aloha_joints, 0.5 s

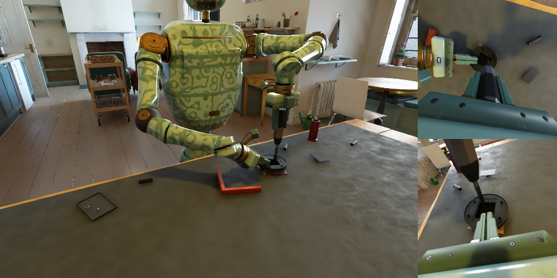R joints 48 22 -63 77 114 -51 124, 485 37 805, 3 87 -49, 100 -3 0, 2. L joints 102 25 -103 98 120 -94 99, 480 89 940, 1 0 -100, 3 100 0, 32. Torso joints 311. Base. Camera 1074 -507 1252, -81 42 -41, 46 89 -1
[1.783, 0.445, -1.795, 1.718, 2.087, -1.632, 1.725, 0.29, 0.830, 0.387, -1.108, 1.342, 1.990, -0.899, 2.157, 0.02, 0.311, 0.000, 0.000, 0.000]

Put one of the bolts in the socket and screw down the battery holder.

[1.783, 0.431, -1.796, 1.696, 2.101, -1.639, 1.717, 0.00, 0.831, 0.382, -1.116, 1.331, 1.981, -0.901, 2.161, 0.06, 0.311, 0.000, 0.000, 0.000]
